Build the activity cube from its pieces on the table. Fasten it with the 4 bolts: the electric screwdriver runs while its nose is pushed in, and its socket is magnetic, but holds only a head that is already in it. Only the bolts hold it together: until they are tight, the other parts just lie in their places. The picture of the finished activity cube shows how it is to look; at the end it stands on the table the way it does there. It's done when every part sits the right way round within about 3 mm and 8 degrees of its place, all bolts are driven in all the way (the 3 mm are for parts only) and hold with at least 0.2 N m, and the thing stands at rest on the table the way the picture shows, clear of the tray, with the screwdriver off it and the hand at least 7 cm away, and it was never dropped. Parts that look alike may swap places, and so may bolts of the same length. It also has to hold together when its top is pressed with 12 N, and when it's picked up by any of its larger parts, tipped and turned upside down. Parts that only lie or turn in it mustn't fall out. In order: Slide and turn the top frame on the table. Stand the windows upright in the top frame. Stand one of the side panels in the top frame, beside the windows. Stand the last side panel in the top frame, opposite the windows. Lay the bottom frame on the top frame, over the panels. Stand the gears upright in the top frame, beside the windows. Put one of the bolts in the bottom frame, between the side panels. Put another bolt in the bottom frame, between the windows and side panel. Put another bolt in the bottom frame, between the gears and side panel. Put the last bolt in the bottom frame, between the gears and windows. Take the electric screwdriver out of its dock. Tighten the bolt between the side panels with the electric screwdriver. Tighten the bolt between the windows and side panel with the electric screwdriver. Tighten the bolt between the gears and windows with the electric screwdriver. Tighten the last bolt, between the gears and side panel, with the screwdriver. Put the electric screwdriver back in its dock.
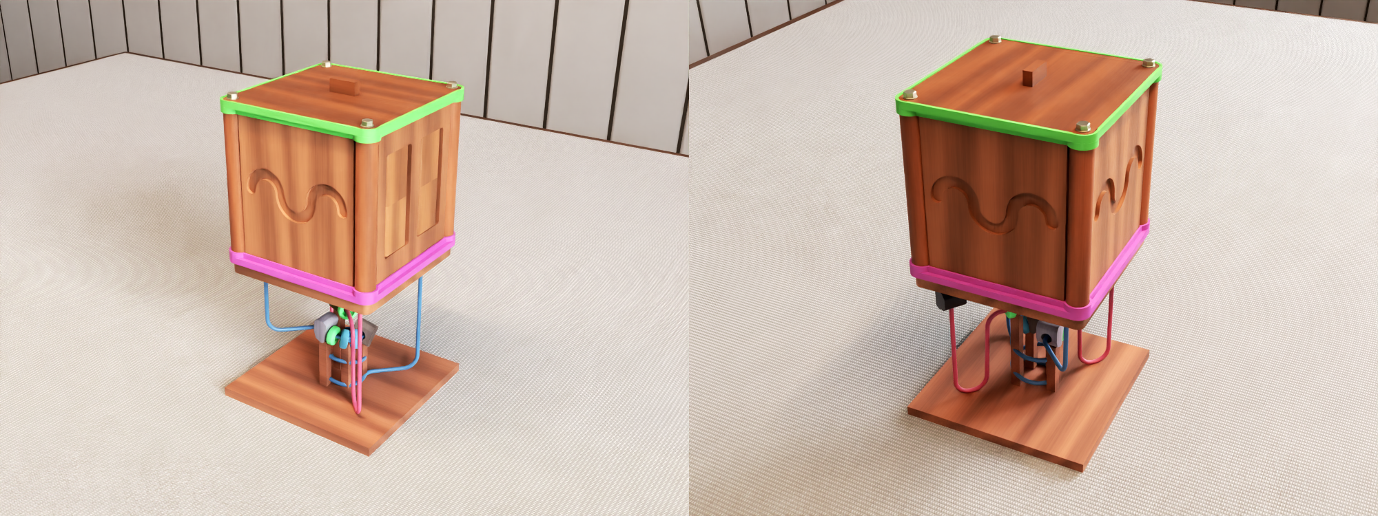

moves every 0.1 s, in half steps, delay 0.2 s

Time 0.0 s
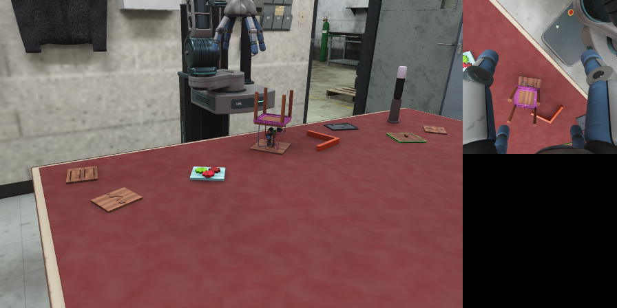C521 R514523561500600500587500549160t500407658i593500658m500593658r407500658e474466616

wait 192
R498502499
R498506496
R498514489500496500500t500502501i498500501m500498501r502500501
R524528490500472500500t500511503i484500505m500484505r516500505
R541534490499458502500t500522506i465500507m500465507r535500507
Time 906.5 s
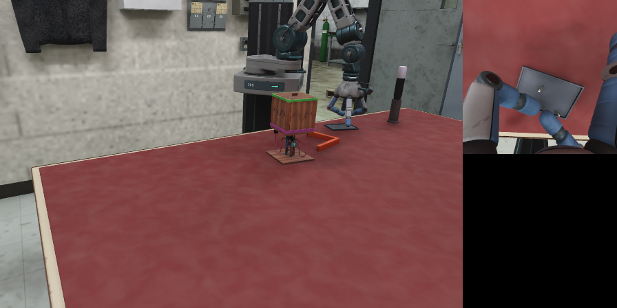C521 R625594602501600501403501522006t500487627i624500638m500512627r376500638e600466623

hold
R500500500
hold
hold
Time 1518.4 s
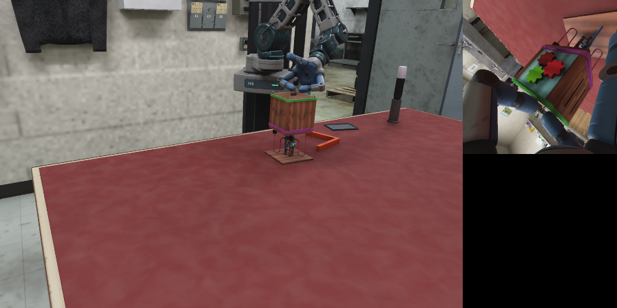C521 R556554527448548429581500441013t500484627i623500639m500516627r377500639e580468607

hold
hold
hold
hold
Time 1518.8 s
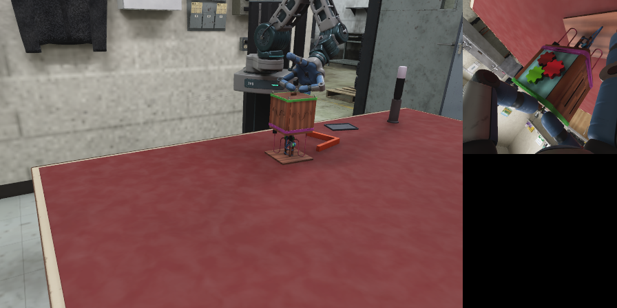C521 R556554527448548429581500441013t500484628i624500638m500516627r376500638e580468607

hold
hold
hold
hold
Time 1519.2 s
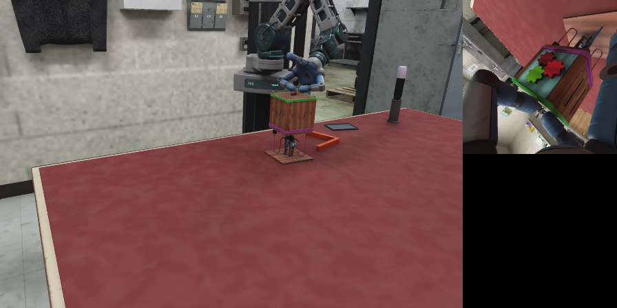C521 R556554527448548429581500441013t500484628i624500638m500516627r376500638e580468607

hold
hold
hold
hold
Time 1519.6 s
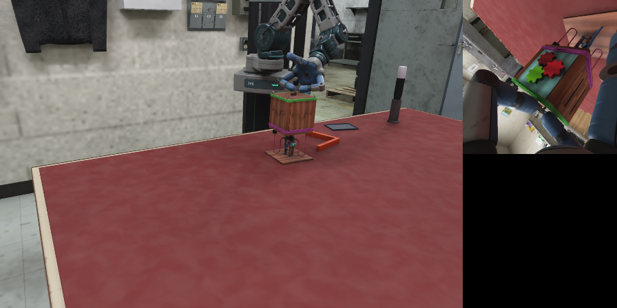C521 R556554527448548429581500441013t500484628i624500638m500516627r376500638e580468607

hold
hold
hold
hold
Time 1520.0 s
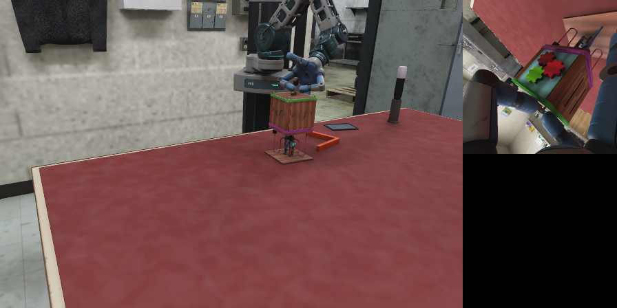C521 R556554527448548429581500441013t500484628i624500638m500516627r376500638e580468607

hold
hold
hold
hold
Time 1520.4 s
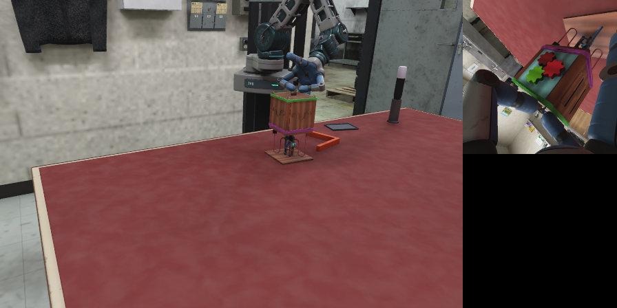C521 R556554527448548429581500441013t500484628i624500638m500516627r376500638e580468607

hold
hold
hold
hold
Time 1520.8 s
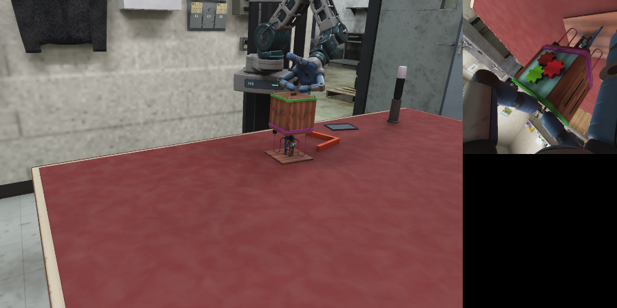C521 R556554527448548429581500441013t500484628i624500638m500516627r376500638e580468607

hold
hold
hold
hold
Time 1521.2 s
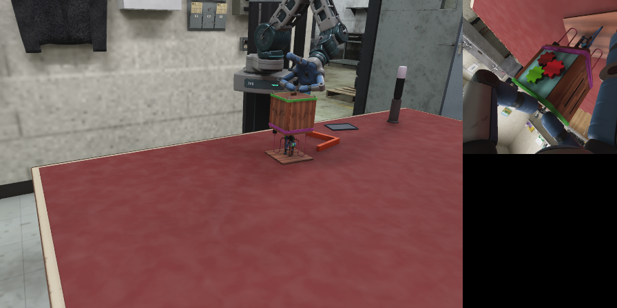C521 R556554527448548429581500441013t500484628i624500638m500516627r376500638e580468607

hold
hold
hold
hold
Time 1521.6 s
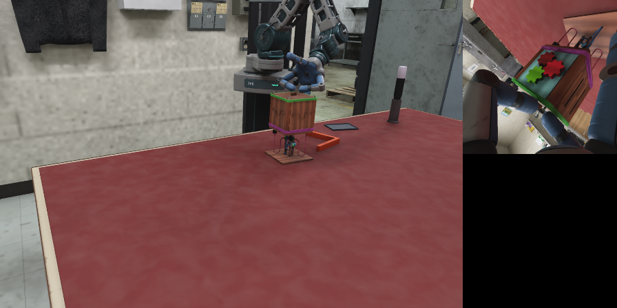C521 R556554527448548429581500441013t500484628i624500638m500516627r376500638e580468607

hold
hold
hold
hold
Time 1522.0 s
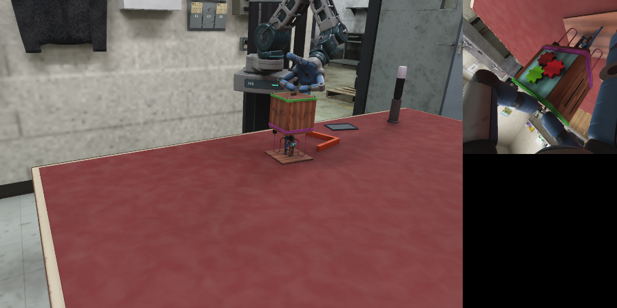C521 R556554527448548429581500441013t500484628i624500638m500516627r376500638e580468607

hold
hold
hold
hold
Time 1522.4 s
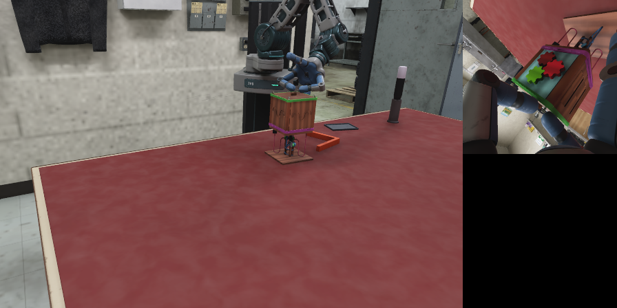C521 R556554527448548429581500441013t500484628i624500638m500516627r376500638e580468607

hold
R500500500501500498500
R500500500504500498500
R499498502505500496500
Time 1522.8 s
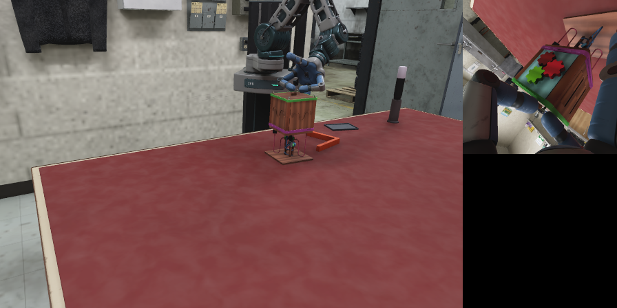C521 R556554527448548429581500441013t500484628i624500638m500516627r376500638e580468607

R500498500506500495500
R498498499506500495500
R496500495505500496500
R495500494504500498500
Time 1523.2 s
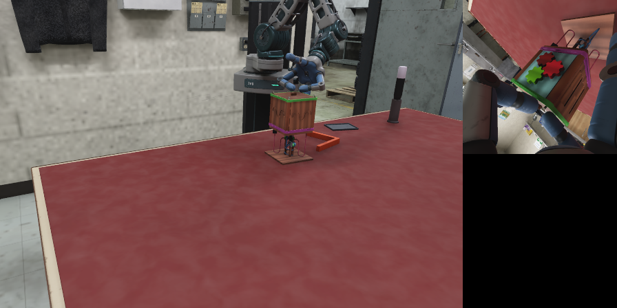C521 R556554527449551431581500441013t500484628i624500638m500516627r376500638e577466608

R493500493504500498500
R493500493
R493500493501500498500
R496500495501500498500
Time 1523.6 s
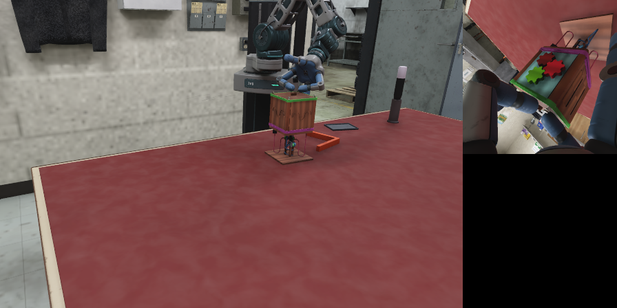C521 R555554526451555433581500441013t500484628i624500638m500516627r376500638e574465608

R498498496501500498500
hold
R498500499
hold
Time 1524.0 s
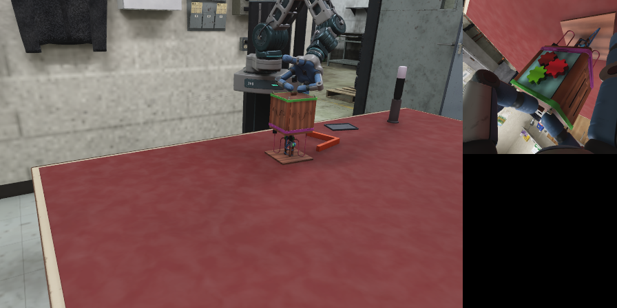C521 R554554525451557433581500441013t500484628i624500638m500516627r376500638e573465607

hold
hold
hold
hold
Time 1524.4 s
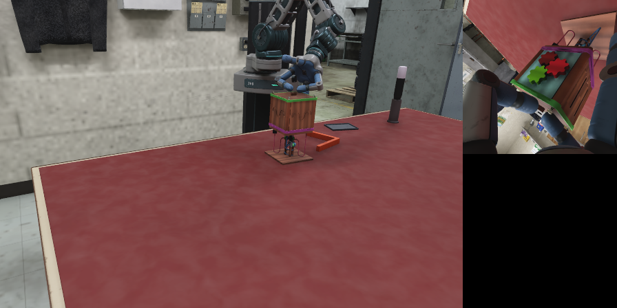C521 R554554525451557433581500441013t500484628i624500638m500516627r376500638e573465607

hold
hold
hold
hold
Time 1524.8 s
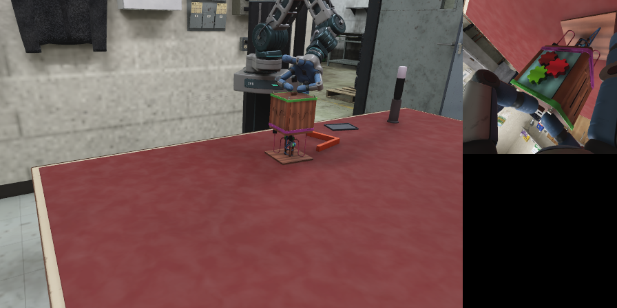C521 R554554525451557433581500441013t500484628i624500638m500516627r376500638e573465607

hold
hold
hold
hold
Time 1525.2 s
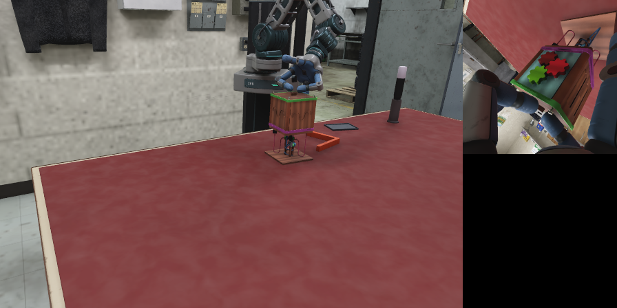C521 R554554525451557433581500441013t500484628i624500638m500516627r376500638e573465607

hold
hold
hold
hold
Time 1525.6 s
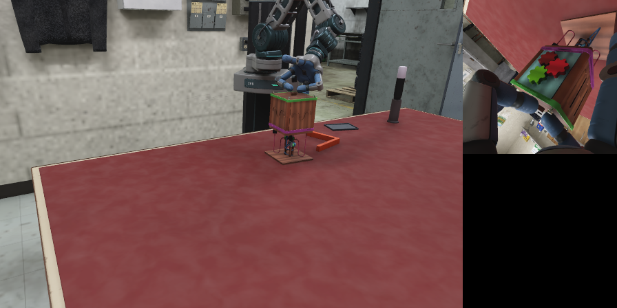C521 R554554525451557433581500441013t500484628i624500638m500516627r376500638e573465607

hold
hold
hold
hold
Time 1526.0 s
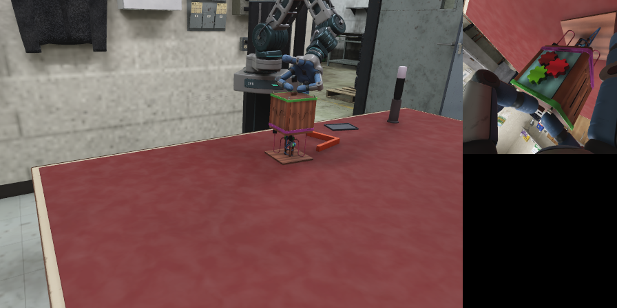C521 R554554525451557433581500441013t500484628i624500638m500516627r376500638e573465607

hold
hold
hold
hold
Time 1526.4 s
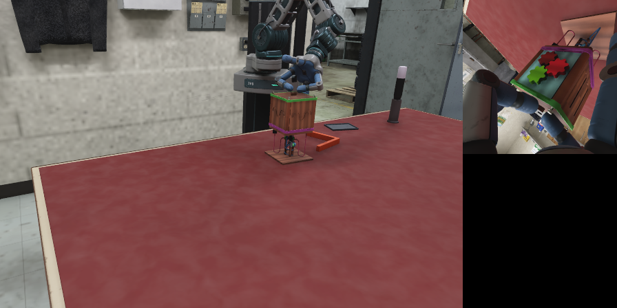C521 R554554525451557433581500441013t500484628i624500638m500516627r376500638e573465607

hold
hold
hold
hold
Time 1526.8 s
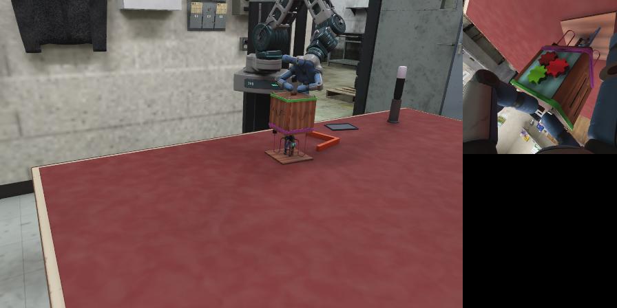C521 R554554525451557433581500441013t500484628i624500638m500516627r376500638e573465607

hold
hold
hold
hold
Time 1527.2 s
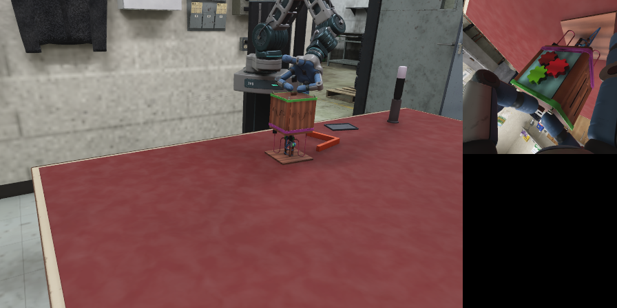C521 R554554525451557433581500441013t500484628i624500638m500516627r376500638e573465607

hold
hold
hold
hold
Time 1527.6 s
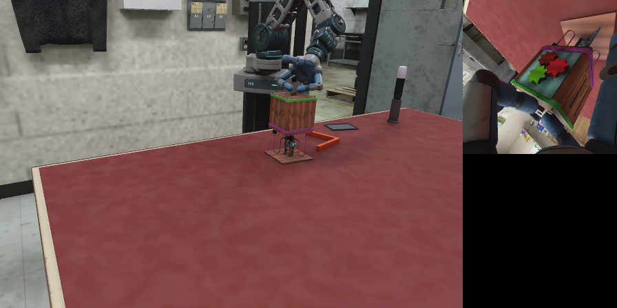C521 R554554525451557433581500441013t500484628i624500638m500516627r376500638e573465607

hold
R500498500
R500496500
R500492500
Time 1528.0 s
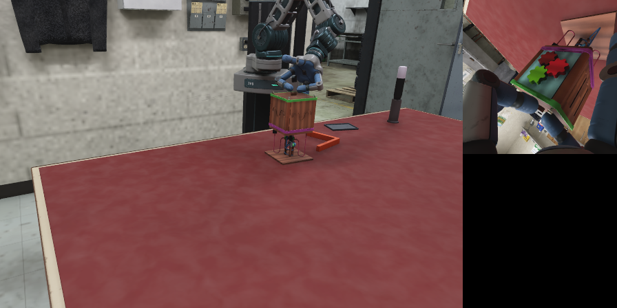C521 R554554525451557433581500441013t500484628i624500638m500516627r376500638e573465607

R500486500
R502478501
R503472502501500498500
R503466502509500494500
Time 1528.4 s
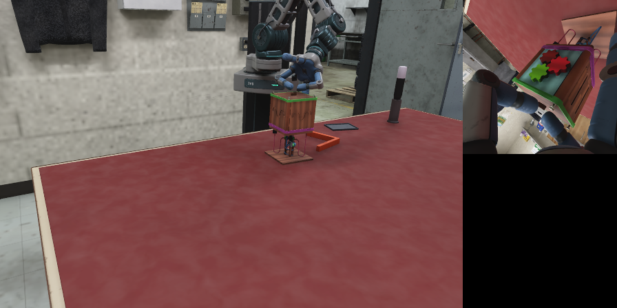C521 R554552525451557433581500441013t500484628i624500638m500516627r376500638e572464608

R500460500515502489500
R496456495525502481500
R494458488536502474500
R493460483543502467500
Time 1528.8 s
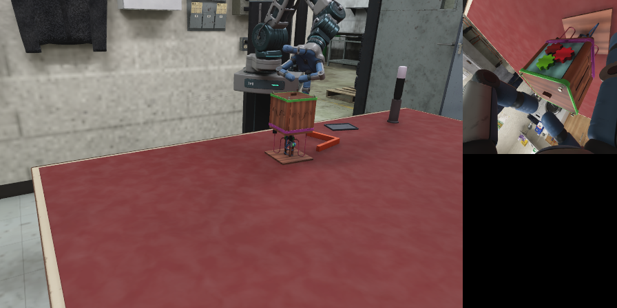C521 R555545525454562437580500441013t500484628i624500638m500516627r376500638e567460613

R493466478547500465500
R494476477548500463500
R492488477547502465500
R491498479546502466500
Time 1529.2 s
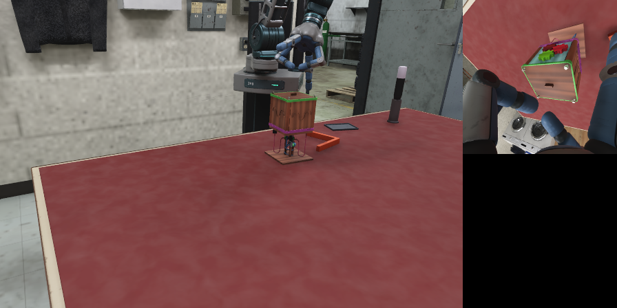C521 R554538523467584456579499439013t500484628i624500638m500516627r376500638e556458612

R493508483541500470500
R494510488529500476500
R493508493519502484500
R495504497510502492500
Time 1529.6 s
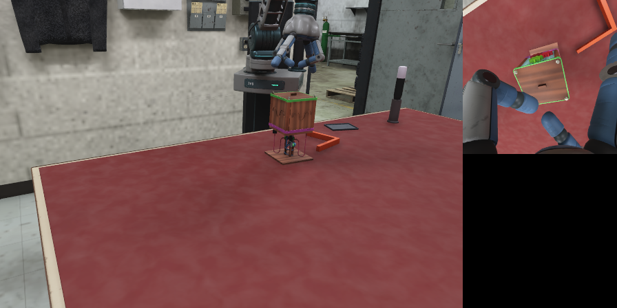C521 R554537520492599491579500439013t500484628i624500638m500516627r376500638e550467596

R497504498505500496500
hold
hold
hold
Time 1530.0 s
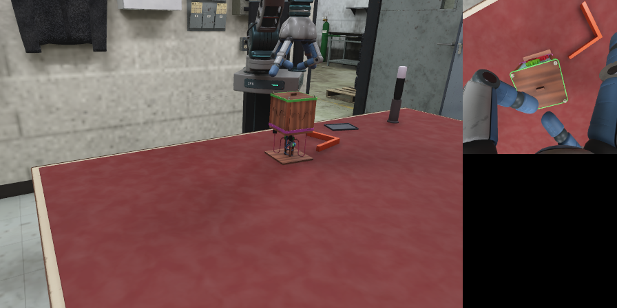C521 R554538519499600500579500439013t500484628i624500638m500516627r376500638e546471591

hold
hold
hold
hold
hold
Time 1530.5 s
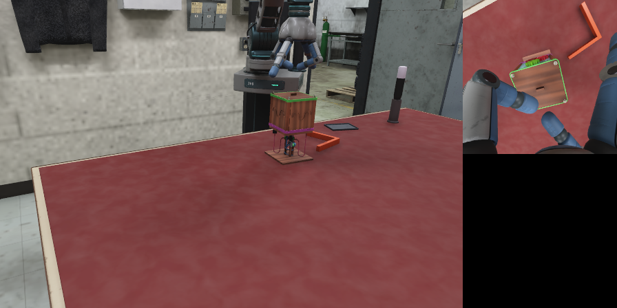C521 R554538519500600500579500438013t500484628i624500638m500516627r376500638e545472591

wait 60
B500500500
B504500502
R504500501 B514500505
R513502499500498500500 B527500513
R528504498500494500500 B538501526
R550502501500492500500 B547503534
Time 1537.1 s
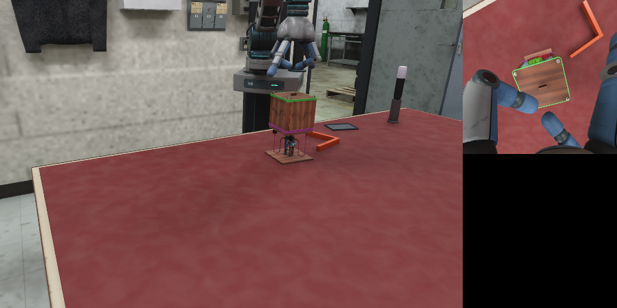C521 R551538517500600500578500438013t500484628i624500638m500516627r376500638e543471588

R551500504500492500500 B554503535
R529500501 B560504533
B562504532
B561504530
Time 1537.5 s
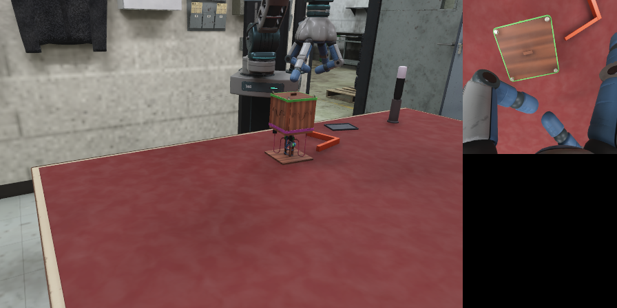C521 R563538501500600499584500445013t500484628i624500638m500516627r376500638e548472569

R494500501 B557504526
R487500498500502500500 B552504522
R481500496500504500500 B543504516
R475500494500504500500 B533503510
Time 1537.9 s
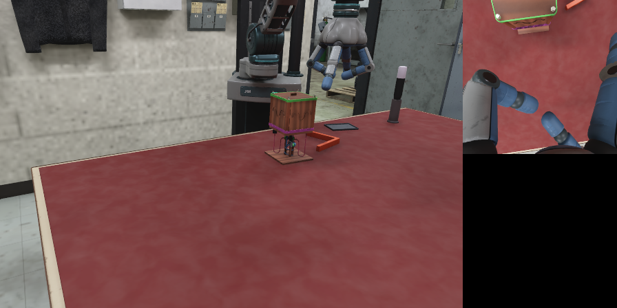C521 R575538475500600500589500454013t500484628i624500638m500516627r376500638e552472544

R472498498500504500500 B521503504
R467498494500506500500
R472496495500506500500
R481496499
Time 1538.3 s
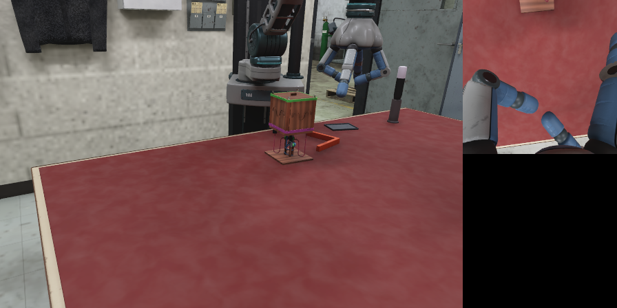C521 R576539460500600500590500456013t500484628i624500638m500516627r376500638e552472529

R496500499
R503502500
R504498501
hold
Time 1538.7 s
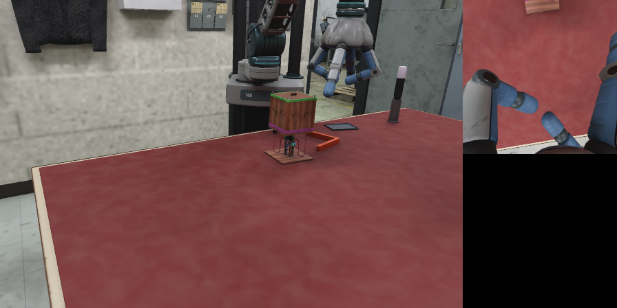C521 R570538459500600500588500453013t500484628i624500638m500516627r376500638e550472528

hold
hold
hold
B500500500
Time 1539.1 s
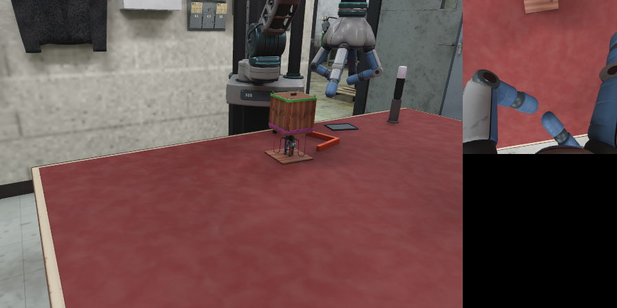C521 R571538459500600500588500453013t500484628i624500638m500516627r376500638e550472528

hold
hold
hold
hold
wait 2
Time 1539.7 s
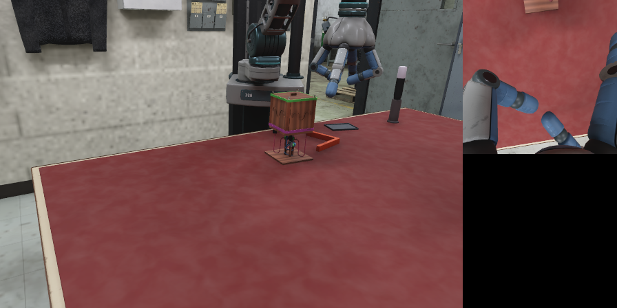C521 R571538459500600500588500453013t500484628i624500638m500516627r376500638e550472528

hold
Rt500494509i497500503m500506509r503500503
Rt500474526i487500510m500527527r512500510
Rt500448531i477500516m500556532r523500516
Rt500438518i474500515m500567519r526500515
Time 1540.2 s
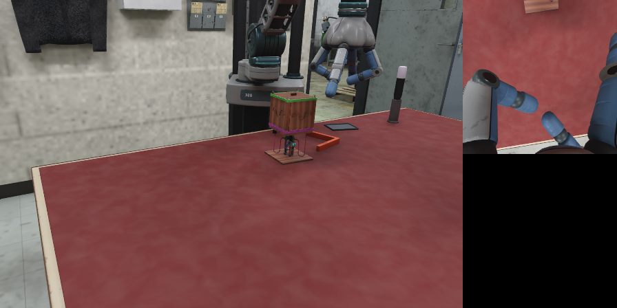C521 R571538459500600500588500453016t500483630i624500638m500517629r377500639e550472528

Rt500451503i481500510m500548505r519500510
Rm500528497
Rt500490498r504500502
hold
